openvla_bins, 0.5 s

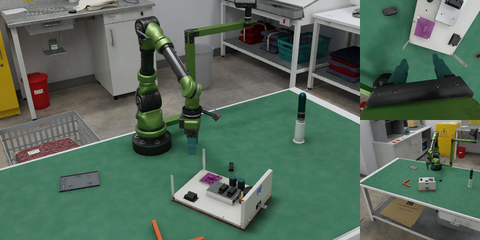R 47 93 1473, 4 89 46, -13 46 -88, 64. Camera 905, -4 -89 -46

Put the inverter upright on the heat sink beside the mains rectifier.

203 111 164 128 128 128 174
